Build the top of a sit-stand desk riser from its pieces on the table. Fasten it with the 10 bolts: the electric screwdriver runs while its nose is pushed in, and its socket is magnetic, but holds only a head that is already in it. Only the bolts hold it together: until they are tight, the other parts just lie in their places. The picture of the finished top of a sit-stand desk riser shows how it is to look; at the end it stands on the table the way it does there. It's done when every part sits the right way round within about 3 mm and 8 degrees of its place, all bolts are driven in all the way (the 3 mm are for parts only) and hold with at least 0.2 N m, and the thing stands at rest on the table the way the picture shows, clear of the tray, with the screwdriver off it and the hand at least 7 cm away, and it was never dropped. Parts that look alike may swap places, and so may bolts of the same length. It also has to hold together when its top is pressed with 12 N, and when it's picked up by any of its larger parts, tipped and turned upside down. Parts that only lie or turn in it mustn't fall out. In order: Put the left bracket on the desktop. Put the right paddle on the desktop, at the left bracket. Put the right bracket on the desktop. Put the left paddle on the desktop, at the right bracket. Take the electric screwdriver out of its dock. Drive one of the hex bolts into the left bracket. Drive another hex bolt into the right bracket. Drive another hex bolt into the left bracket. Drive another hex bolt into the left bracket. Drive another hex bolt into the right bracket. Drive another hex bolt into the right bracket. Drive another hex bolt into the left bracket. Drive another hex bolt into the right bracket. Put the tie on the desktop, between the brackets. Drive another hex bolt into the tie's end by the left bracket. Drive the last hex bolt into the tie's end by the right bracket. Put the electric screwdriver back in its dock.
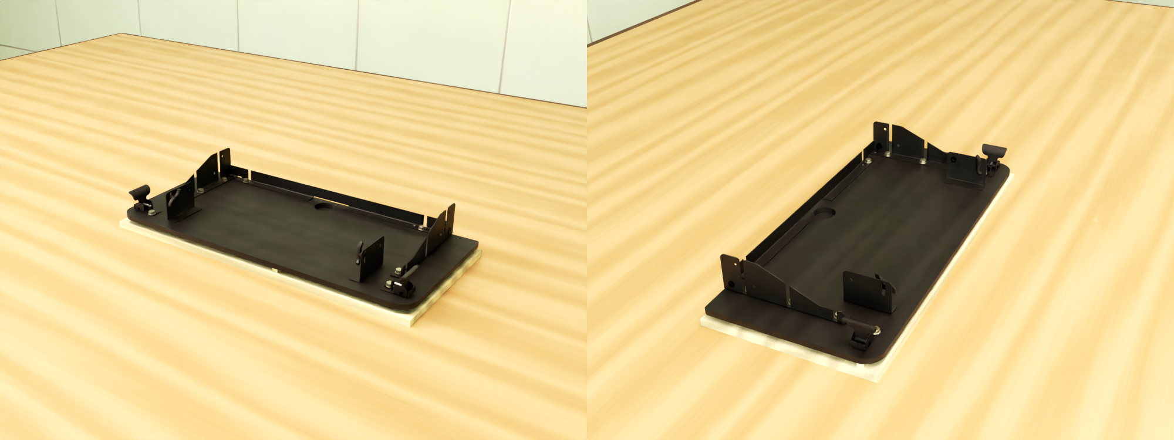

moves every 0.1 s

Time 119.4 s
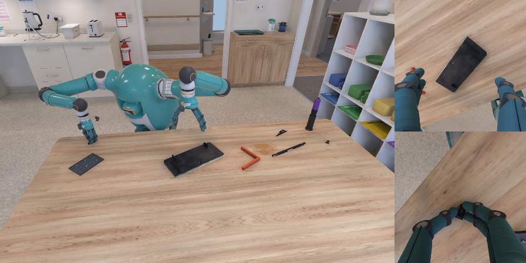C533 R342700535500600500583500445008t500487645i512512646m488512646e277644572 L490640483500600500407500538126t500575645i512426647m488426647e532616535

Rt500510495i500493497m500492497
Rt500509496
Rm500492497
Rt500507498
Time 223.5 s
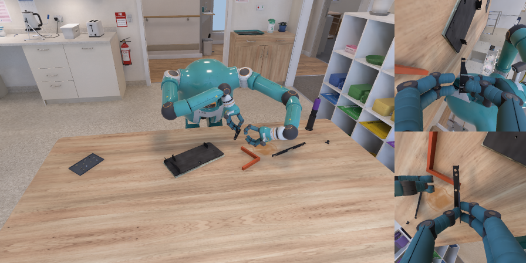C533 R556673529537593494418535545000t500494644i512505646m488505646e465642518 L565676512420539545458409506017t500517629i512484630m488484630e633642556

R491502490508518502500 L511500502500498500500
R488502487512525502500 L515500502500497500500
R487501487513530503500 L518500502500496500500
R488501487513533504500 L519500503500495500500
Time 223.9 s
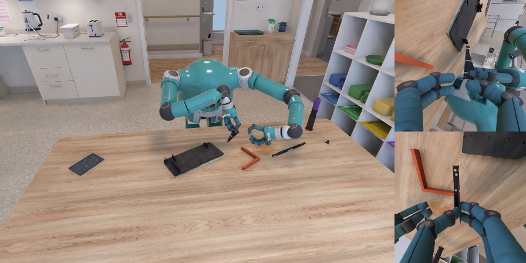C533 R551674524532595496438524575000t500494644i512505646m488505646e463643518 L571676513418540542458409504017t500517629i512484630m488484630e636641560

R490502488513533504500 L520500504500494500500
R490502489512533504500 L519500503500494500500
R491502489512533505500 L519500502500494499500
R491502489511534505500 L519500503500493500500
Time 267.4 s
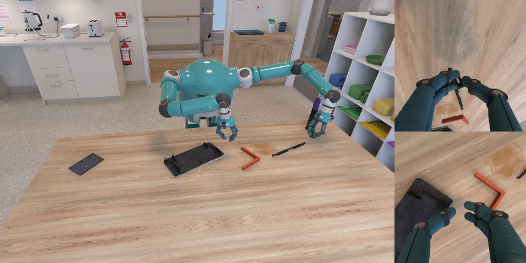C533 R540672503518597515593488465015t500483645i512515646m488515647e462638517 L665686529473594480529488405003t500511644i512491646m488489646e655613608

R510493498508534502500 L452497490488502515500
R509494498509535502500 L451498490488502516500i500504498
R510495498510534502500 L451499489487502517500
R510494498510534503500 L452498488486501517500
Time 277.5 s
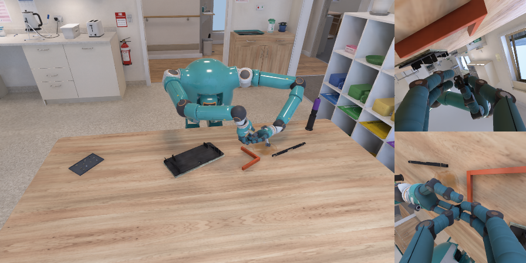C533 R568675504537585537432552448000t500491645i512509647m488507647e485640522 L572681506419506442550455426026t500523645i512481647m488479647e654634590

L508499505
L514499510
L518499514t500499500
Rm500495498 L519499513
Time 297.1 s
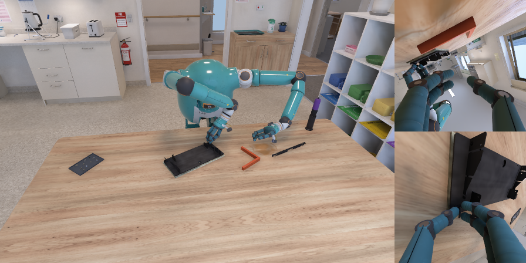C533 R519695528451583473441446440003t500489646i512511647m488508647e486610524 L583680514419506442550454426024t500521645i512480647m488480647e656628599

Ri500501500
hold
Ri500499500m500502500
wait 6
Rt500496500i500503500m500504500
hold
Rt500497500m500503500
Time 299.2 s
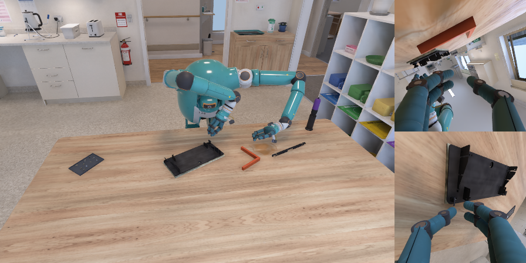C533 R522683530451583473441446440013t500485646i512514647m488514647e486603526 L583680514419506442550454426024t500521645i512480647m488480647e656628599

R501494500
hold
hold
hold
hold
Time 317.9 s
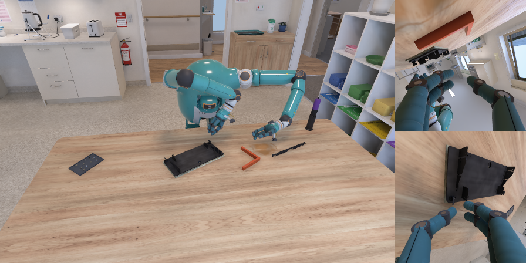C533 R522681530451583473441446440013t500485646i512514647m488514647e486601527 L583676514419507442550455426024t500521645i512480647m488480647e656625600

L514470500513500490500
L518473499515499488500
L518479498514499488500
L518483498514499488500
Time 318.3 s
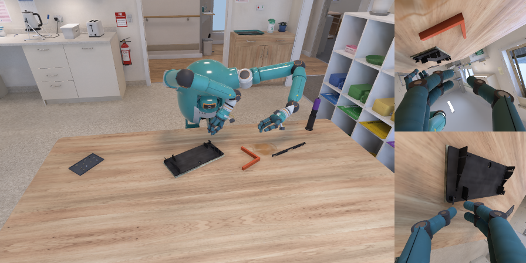C533 R522681530451583473441446440013t500485646i512514647m488514647e486601527 L590665514423531445543462418024t500521645i512480647m488480647e655613610

L517485498514498488500
L516485499515498487500
L516485499516497486500
L517486498516496486500
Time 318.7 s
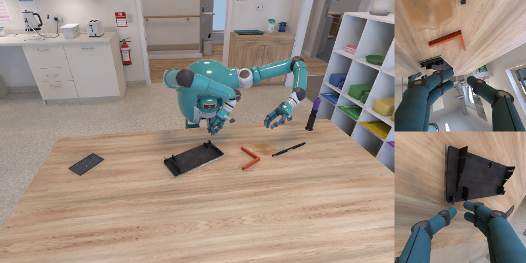C533 R522681530451583473441446440013t500485646i512514647m488514647e486601527 L597659513433556452540472412024t500521645i512480647m488480647e654609612

L517487498515496486500
L517487498515496485500
L517487498515496485500
L517487498515495485500
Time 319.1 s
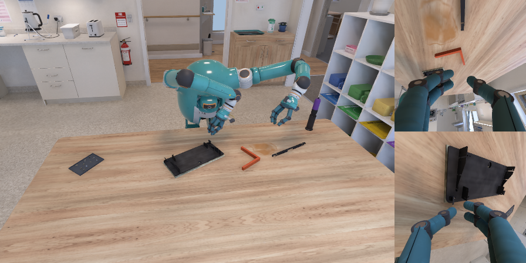C533 R522681530451583473441446440013t500485646i512514647m488514647e486601527 L605654513450578463540484410024t500521645i512480647m488480647e654611606

L517487498515495485500e498505472
L517487498514495485500
L516487498514495485500
L517487498514495484500
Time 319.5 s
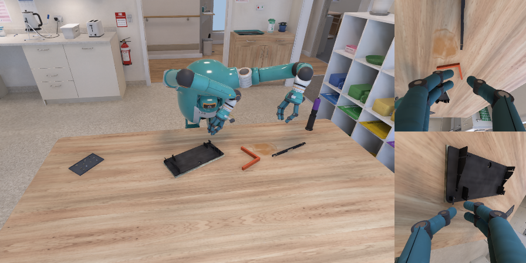C533 R522681530451583473441446440013t500485646i512514647m488514647e486601527 L613648513471593478545493411024t500521645i512480647m488480647e653613594

L519485497513496484500
L519485497512496485500
L518486498510496487500
L515489499508497490500
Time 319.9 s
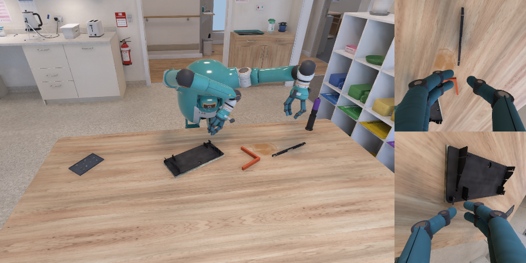C533 R522681530451583473441446440013t500485646i512514647m488514647e486601527 L622642512493600494550498414024t500521645i512480647m488480647e648612581

L512492499506498493500
L508494499504499495500e495494493
hold
hold
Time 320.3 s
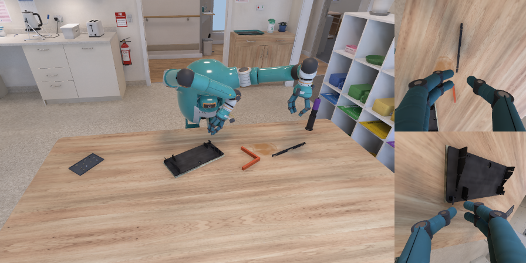C533 R522681530451583473441446440013t500485646i512514647m488514647e486600527 L626639512500600500552500415024t500521645i512480647m488480647e646610577

hold
hold
L500500500
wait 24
B500501500
B500503500
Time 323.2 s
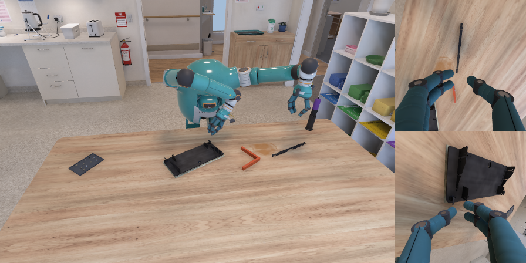C533 R522681530451583473441446440013t500485646i512514647m488514647e486601527 L626639512500600500552500415024t500521645i512480647m488480647e646610577

B500506500
B500509500
B500512500
B500515500
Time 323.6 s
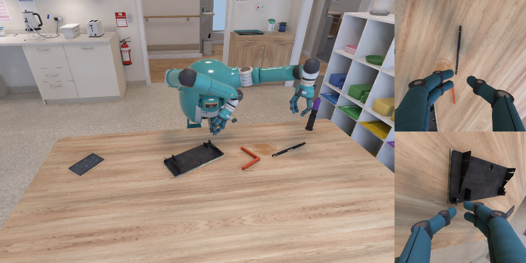C533 R526681530451583473441446440013t500485646i512514647m488514647e490601527 L629639512500600500552500415024t500521645i512480647m488480647e649610578

B500518500
B500521500
B500523500
B500525500
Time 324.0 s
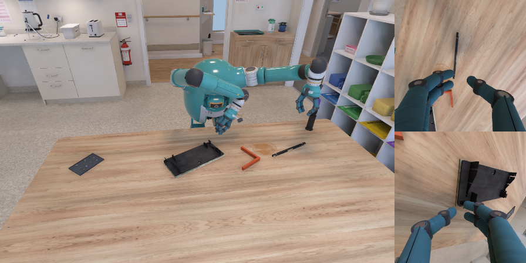C533 R535681532451583473441446440013t500485646i512514647m488514647e499601528 L638639513500600500552500415024t500521645i512480647m488480647e658610579

B500527500
B500530500
B500532500
B499533500
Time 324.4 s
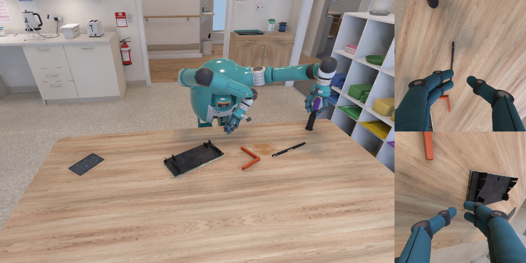C533 R547681533451583473441446440013t500485646i512514647m488514647e511601530 L651639515500600500552500415024t500521645i512480647m488480647e671610580

B499534500
B500536500
B500538500
B500539501
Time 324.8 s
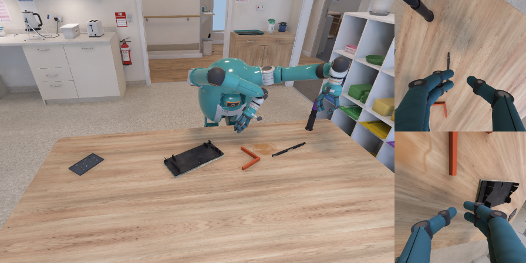C533 R562681535451583473441446440013t500485646i512514647m488514647e526601532 L666639517500600500552500415024t500521645i512480647m488480647e686610583

B500539501
B500539500
B500539500
B500540500
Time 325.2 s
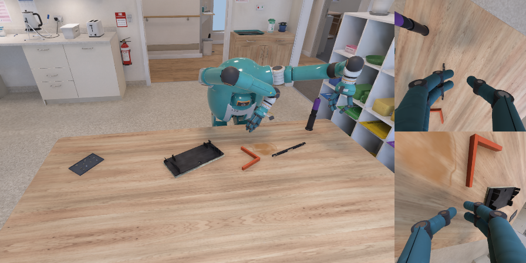C533 R580681538451583473441446440013t500485646i512514647m488514647e544601535 L683639520500600500552500415024t500521645i512480647m488480647e703610585

B500540500
B500539500
B500538500
B499538500
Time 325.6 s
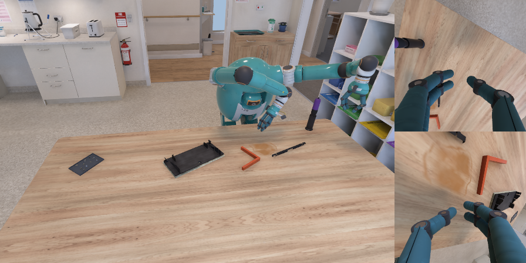C533 R597681540451583473441446440013t500485646i512514647m488514647e561601537 L700639522500600500552500415024t500521645i512480647m488480647e720610587

B499537500
B500536500
B500534500
B500533500
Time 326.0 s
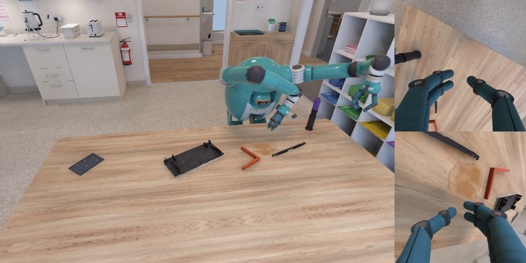C533 R612681542451583473441446440013t500485646i512514647m488514647e576601539 L716639524500600500552500415024t500521645i512480647m488480647e736610590

B500531500
B500529500
B500526500
B500524500
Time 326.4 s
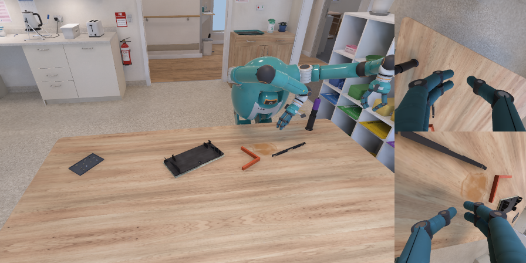C533 R625681544451583473441446440013t500485646i512514647m488514647e589601541 L728639526500600500552500415024t500521645i512480647m488480647e748610591

B500522500
B500519500
B500516500
B500514500
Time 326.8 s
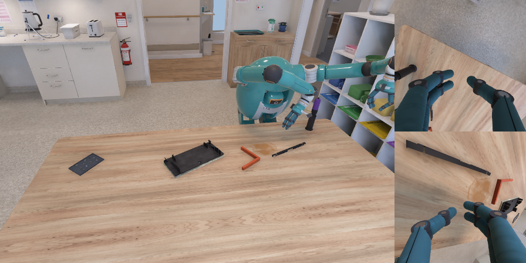C533 R633681545451583473441446440013t500485646i512514647m488514647e597601542 L737639527500600500552500415024t500521645i512480647m488480647e756610592

B500511500
B500508500
B500505500
hold
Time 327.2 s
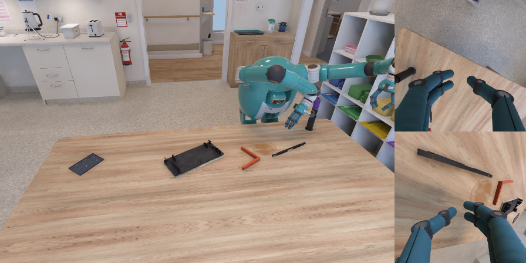C533 R637681545451583473441446440013t500485646i512514647m488514647e601601542 L741639527500600500552500415024t500521645i512480647m488480647e760610593

hold
hold
hold
hold
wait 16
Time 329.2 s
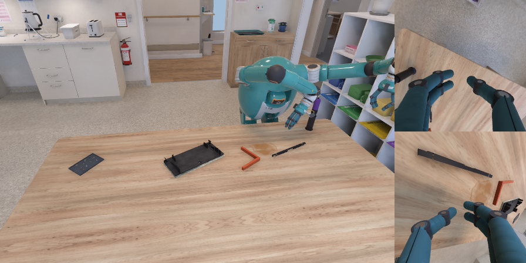C533 R637681545451583473441446440013t500485646i512514647m488514647e601601542 L740639527500600500552500415024t500521645i512480647m488480647e760610593

R500496500t500497500i500503500m500503500
R500485499
R500471499t500494500i500506500m500506500e494478507
R500458500t500494500i500506500m500506500e494464515
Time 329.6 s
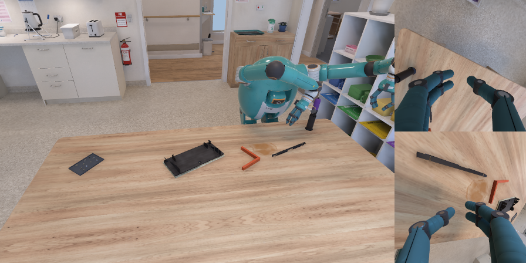C533 R637672545451583473441446440021t500480646i512518647m488518647e599596544 L740639527500600500552500415024t500521645i512480647m488480647e760610593

R501449501502498500500i500505500m500505500
R503447502507492499500t500493500i500508500m500508500
R507450504512485498500t500495500i500505500m500505500
R514454510515479498500t500491500i500510500m500509500
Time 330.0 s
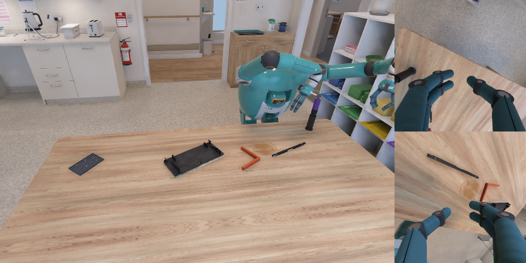C533 R639651547457587476451455425035t500473646i512525647m488525647e593584548 L740639527500600500552500415024t500521645i512480647m488480647e760610593

R523461516517474497500t500496500i500505500m500504500e499491506
R533474522518471496500t500490500i500510500m500510500
R539486525518469495500t500496500i500504500m500505500
R540494526517468494500t500493500i500507500m500507500
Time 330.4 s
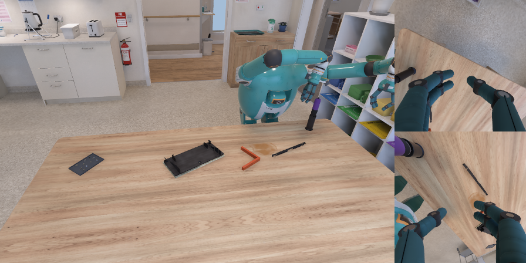C533 R654641557472595484487480403051t500465646i512533647m488533647e596583550 L740639527500600500552500415024t500521645i512480647m488480647e760610593

R540498527516467493500
R541501527514467492500e522513501
R542505526512468491500
R541511526510469490500
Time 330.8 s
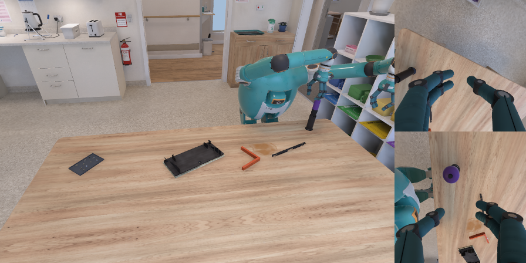C533 R672642569489599494534498406058t500462646i512537647m488536647e606589550 L740639527500600500552500415024t500521645i512480647m488480647e760611593

R536520524508472491500
R526534518506477492500
R516542511504483494500e507526491
R507539505
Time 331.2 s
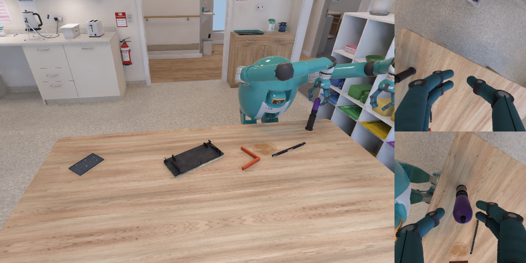C533 R682656576499600500561501421058t500462646i512537647m488537647e613600548 L740639527500600500552500415024t500521645i512480647m488480647e760610593

R502530502501498498500
R499522500
R499512499
R500506500
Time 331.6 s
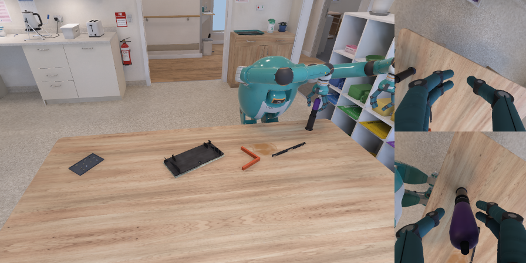C533 R683664576500600501561500421058t500462646i512537647m488537647e613605546 L740639527500600500552500415024t500521645i512480647m488480647e760610593

hold
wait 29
R500501499
R500502499t500501500i500499500m500499500
R500504499t500503499i500498499m500498499
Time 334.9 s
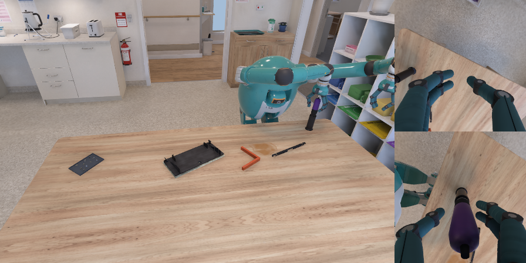C533 R683665576500600501561500421058t500462646i512537647m488536647e613606546 L740639527500600500552500415024t500521645i512480647m488480647e760610593

R501506499499500501500t500508499i500494499m500494499
R501508498t500516497i500487498m500488498
R500508498t500527492i500479495m500479495
R500507499t500524492i500480495m500480495
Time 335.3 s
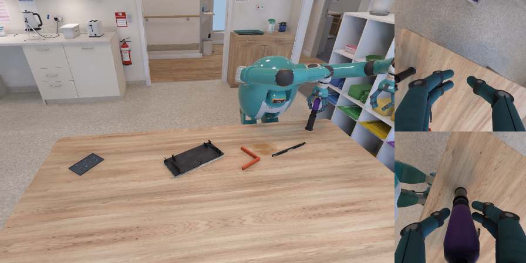C533 R683668575499600500561500421031t500477643i512525645m488525645e614607546 L740639527500600500552500415024t500521645i512480647m488480647e760610593

R500505500t500493503i500503502m500503502
R500505500t500488504i500507503m500507503
R500506500t500486504i500508503m500508503
Rt500493501i500504501m500505501
